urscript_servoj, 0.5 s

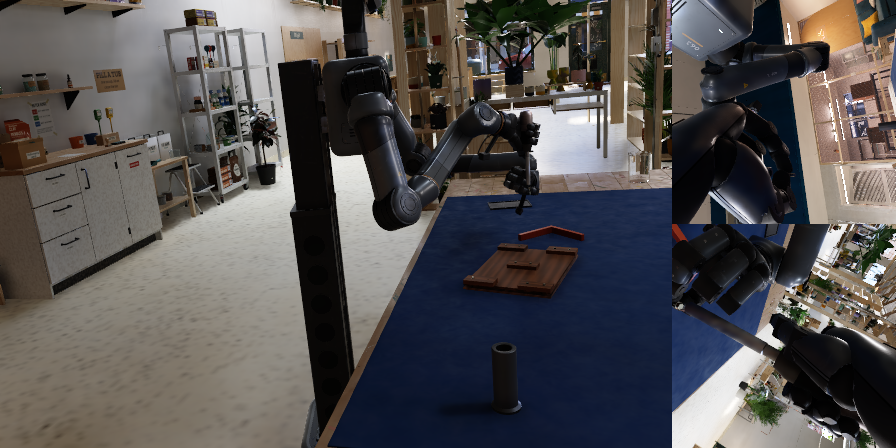R joints 5 23 -41 132 -8 -52 -55, 534 -38 317, 94 -16 -30, 13 99 -10, 0, tips 68 94 79, 23 31 74, 6 27 63, -12 25 61. L joints 19 13 -14 75 122 -91 -153, 488 -35 188, 28 -96 -6, 82 27 -51, 0, tips 17 -40 107, 24 -51 109, 6 -44 68, -13 -41 61. Torso joints 726. Base. Camera 112 -1692 576, -10 96 -25, 99 7 -11
servoj([0.0857, 0.4025, -0.7134, 2.3044, -0.1446, -0.9052, -0.9586]) # right
rq_move(255) # right
set_thumb([0.068, 0.094, 0.079]) # right
set_index([0.023, 0.031, 0.074]) # right
set_middle([0.006, 0.027, 0.063]) # right
set_ring([-0.012, 0.025, 0.061]) # right
servoj([0.3332, 0.2260, -0.2363, 1.3031, 2.1261, -1.5884, -2.6628]) # left
rq_move(255) # left
set_thumb([0.017, -0.040, 0.107]) # left
set_index([0.024, -0.051, 0.109]) # left
set_middle([0.006, -0.044, 0.068]) # left
set_ring([-0.013, -0.041, 0.061]) # left
set_torso([0.726])
set_base([0.000, 0.000, 0.0000])

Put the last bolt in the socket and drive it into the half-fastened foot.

servoj([0.1074, 0.5198, -0.7030, 2.3206, 0.0248, -0.7999, -1.0370]) # right
set_thumb([0.067, 0.095, 0.079]) # right
set_index([0.023, 0.031, 0.068]) # right
set_middle([0.006, 0.031, 0.060]) # right
set_ring([-0.012, 0.028, 0.055]) # right
servoj([0.3317, 0.2264, -0.2361, 1.3050, 2.1268, -1.5888, -2.6625]) # left
set_thumb([0.019, -0.042, 0.107]) # left
set_index([0.024, -0.047, 0.106]) # left
set_base([0.000, 0.000, 0.0004])
